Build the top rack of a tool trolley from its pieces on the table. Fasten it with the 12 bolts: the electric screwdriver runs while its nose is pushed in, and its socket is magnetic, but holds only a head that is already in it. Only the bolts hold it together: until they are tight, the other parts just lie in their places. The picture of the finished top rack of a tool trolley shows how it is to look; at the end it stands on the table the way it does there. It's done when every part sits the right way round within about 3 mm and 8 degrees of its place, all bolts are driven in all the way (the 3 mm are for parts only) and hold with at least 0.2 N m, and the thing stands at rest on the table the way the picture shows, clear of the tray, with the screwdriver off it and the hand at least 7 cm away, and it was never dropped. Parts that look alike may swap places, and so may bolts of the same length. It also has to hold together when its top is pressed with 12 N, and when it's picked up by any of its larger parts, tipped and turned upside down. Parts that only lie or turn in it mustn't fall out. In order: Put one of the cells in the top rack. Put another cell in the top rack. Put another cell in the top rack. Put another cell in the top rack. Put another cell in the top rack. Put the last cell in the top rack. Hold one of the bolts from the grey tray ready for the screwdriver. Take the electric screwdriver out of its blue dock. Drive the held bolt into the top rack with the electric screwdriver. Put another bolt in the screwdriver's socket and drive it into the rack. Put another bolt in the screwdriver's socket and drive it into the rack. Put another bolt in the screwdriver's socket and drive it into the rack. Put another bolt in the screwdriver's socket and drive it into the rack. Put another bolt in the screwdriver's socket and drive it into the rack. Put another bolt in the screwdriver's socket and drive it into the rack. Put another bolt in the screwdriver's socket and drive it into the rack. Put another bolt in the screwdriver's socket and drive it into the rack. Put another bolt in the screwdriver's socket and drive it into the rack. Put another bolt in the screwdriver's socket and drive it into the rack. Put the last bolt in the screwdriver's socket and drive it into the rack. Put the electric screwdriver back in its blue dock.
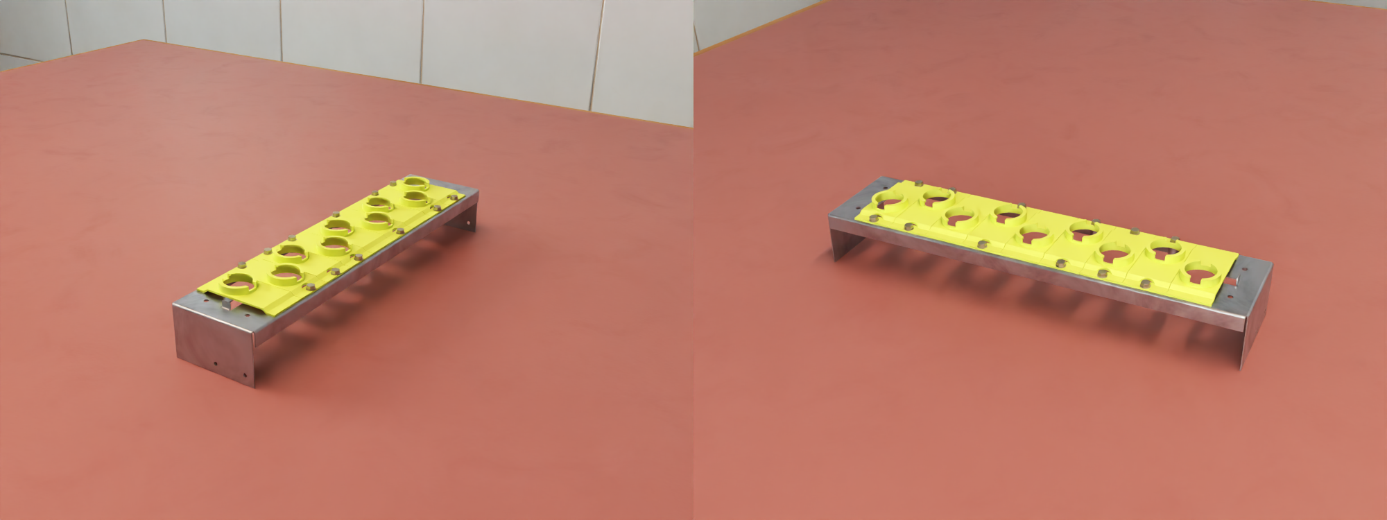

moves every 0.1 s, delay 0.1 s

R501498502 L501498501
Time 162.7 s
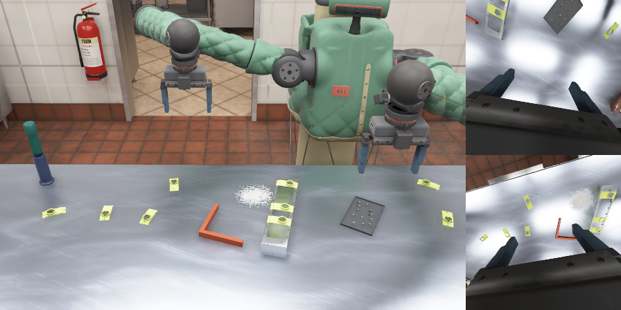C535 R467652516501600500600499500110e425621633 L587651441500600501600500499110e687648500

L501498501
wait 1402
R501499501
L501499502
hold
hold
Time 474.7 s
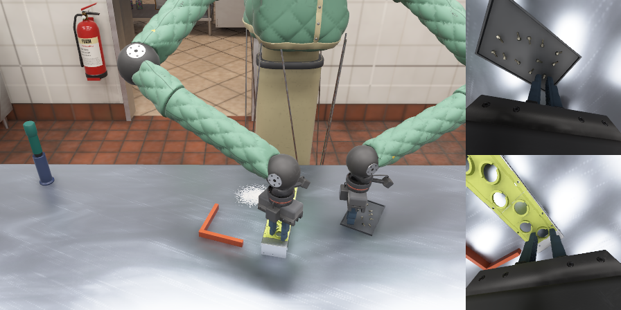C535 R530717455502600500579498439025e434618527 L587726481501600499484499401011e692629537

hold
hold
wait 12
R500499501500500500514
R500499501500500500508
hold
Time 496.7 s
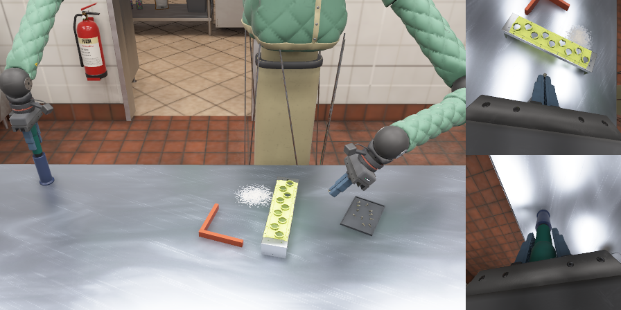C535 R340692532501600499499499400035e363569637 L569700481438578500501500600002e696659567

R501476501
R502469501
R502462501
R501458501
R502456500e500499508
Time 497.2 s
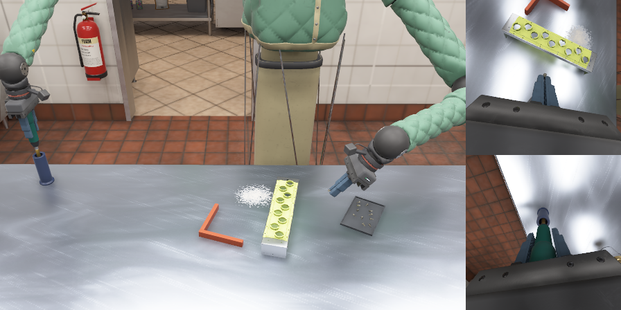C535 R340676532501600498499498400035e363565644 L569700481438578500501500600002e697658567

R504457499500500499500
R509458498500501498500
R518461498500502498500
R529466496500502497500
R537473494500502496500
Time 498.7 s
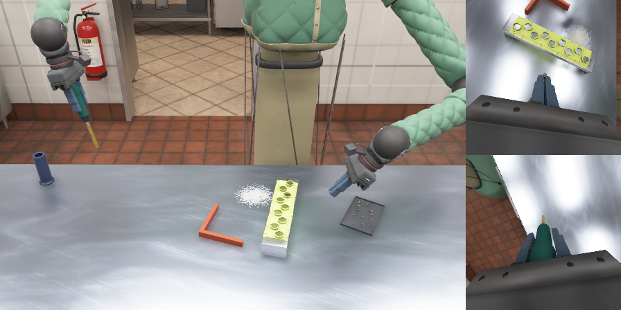C535 R393652519520598498486501401035e363566641 L569700481438578500501500600002e696659567

R547501490500503495500
R548502490500503495500
R548502490500502495500
R548502489501502495500
R547502489501503495500e502509469
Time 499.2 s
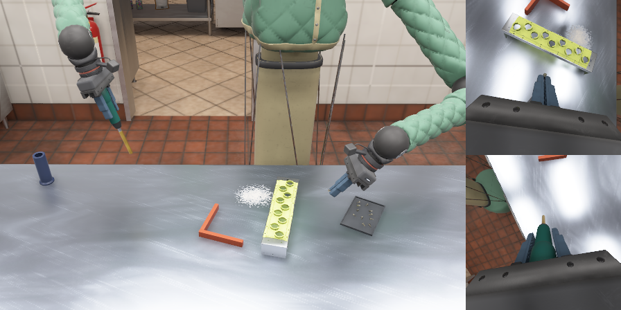C535 R417654512528596498482504402035e363570630 L569700481438578500501500600002e696659567

R547502489501503495500
R547501490500503495500
R547502491500503495500e504511469
R547501491501503495500 Le496502496
R547501490501502495500e506511464
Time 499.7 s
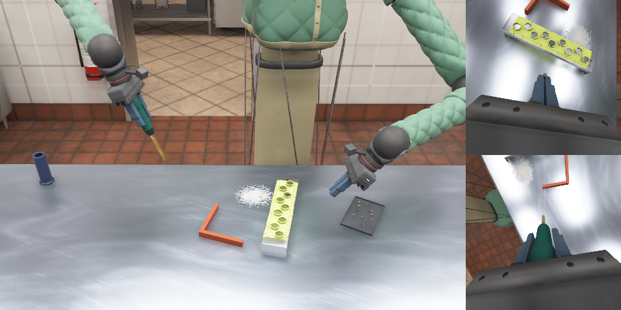C535 R441656506536593498477507403035e364574617 L569699481438578500501500600002e696657567

R547503490501502496500
R549501488500503495500
R548505491501503495500
R547505491501503495500e510513463
R548505490501502495500
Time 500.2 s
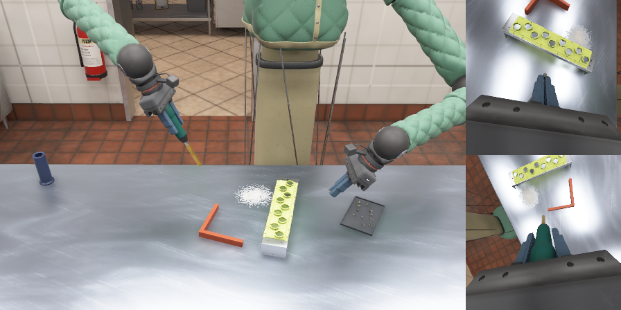C535 R465659501544590498474511404035e368580601 L569700481438578500501500600002e696658567

R548504490501502495500
R549503490501503495500
R547504491501503496500
R549505490501502495500e518515461
R548504490501502495500
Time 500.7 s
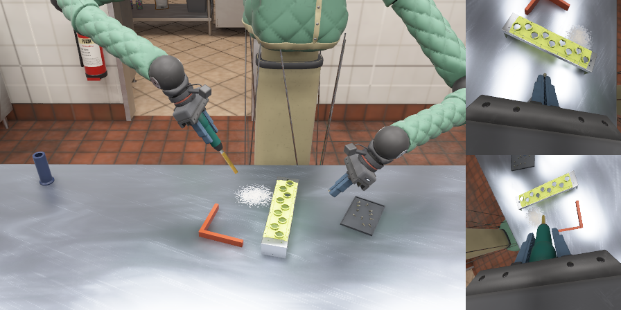C535 R490663495551586498471516406035e375587583 L569700481438578500501500600002e696658567

R548503489501503495500
R548504489501503495500
R547503490501502495500e523516463
R549503490501502495500
R547503491501502496500
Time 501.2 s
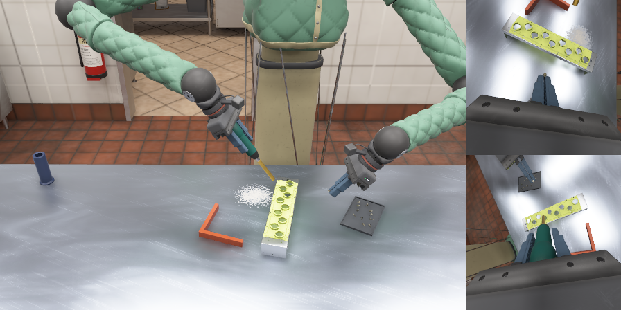C535 R511666489558582498469520407035e382593570 L569700481438578500501500600002e696658567

R545503492502502496500
R538502493501502496500
R532501494501502496500e520511476
R526500495501502497500
R521499495
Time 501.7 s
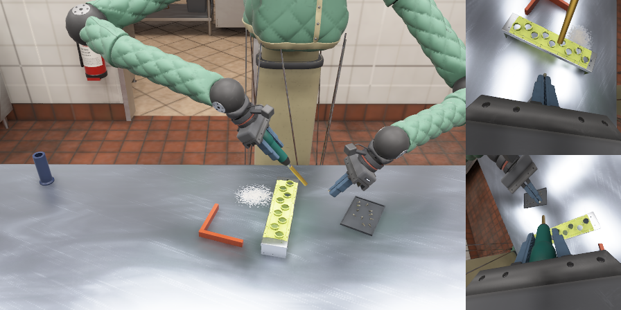C535 R532668485563577498467525409035e394600554 L569700481438578500501500600002e696658567

R519499497500501498500
R516500497500501498500
R513500498
R509498498500500499500
R505498500
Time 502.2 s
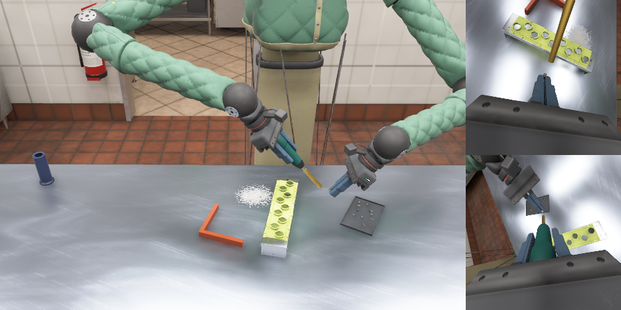C535 R540669482565576498466526410035e399603550 L569700481438578500501500600002e696658567

hold
hold
R500497501
hold
hold
hold
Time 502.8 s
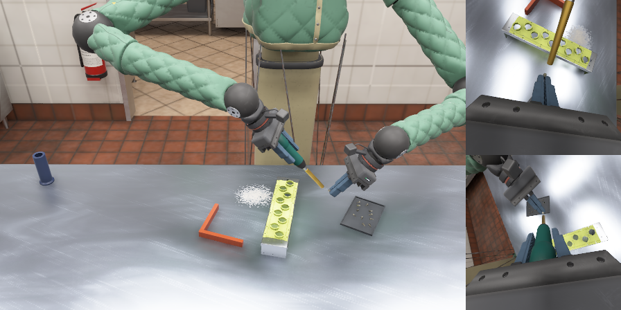C535 R540669482565576498466527410035e399603549 L569700481438578500501500600002e696658567

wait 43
R501498501
R504499500
R507501499
R510502499500501500500
R510503499
R508503500
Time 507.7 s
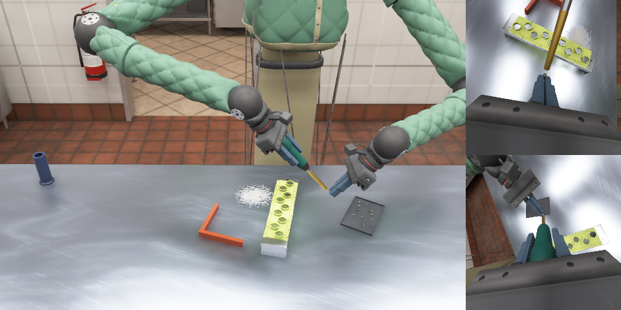C535 R544670481565576498466527410035e402604547 L569700481438578500501500600002e696658567

R505502500
R504502502
R505502502
R505503502
R505503502 L499496501
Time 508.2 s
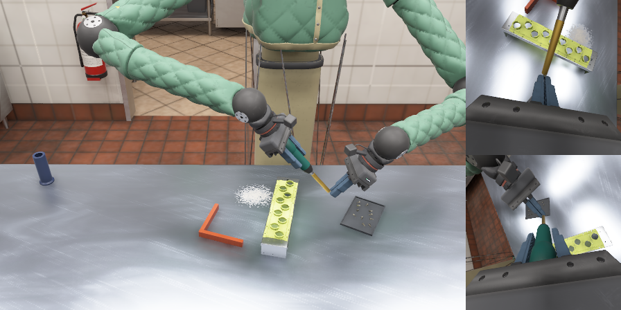C535 R545672481565576498466527410035e403605546 L570700481438579500501500600002e697658567

hold
hold
R501500501499500500500
R500498501496497500500
R500498501488488500500
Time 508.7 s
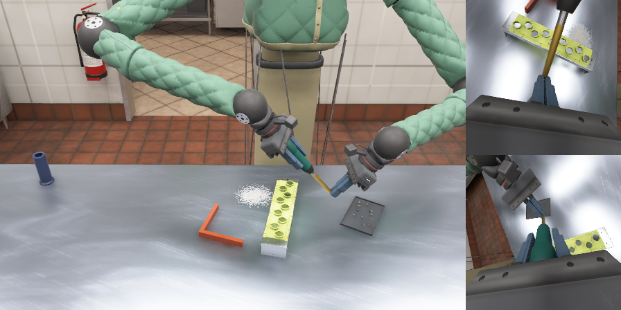C535 R546672481566575498467527409035e403606546 L570700481438579500501500600001e697658567

R500498501480478500500e504502497
R500499501473470500500
R501499501470467501500
R500499502471469500500
R500498501476474500500
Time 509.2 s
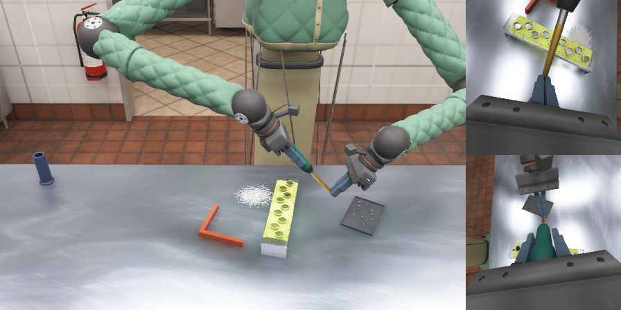C535 R546672481566575498511488401035e403606547 L570700481438578500500500600002e696658567

R499497501486485500500
R500496500494494501500
R500497500
hold
hold
